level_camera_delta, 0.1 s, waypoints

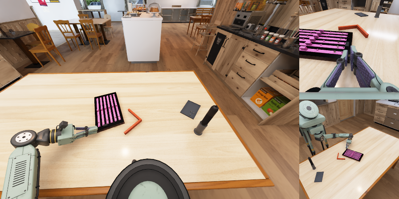R -315 517 277, 80 42 44, 48 -1 -87, 6. Base. Head -2 45. Camera 559, 0 71 71, 100 0 0

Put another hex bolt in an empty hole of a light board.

R504485504488496523500 B500500500 E499500
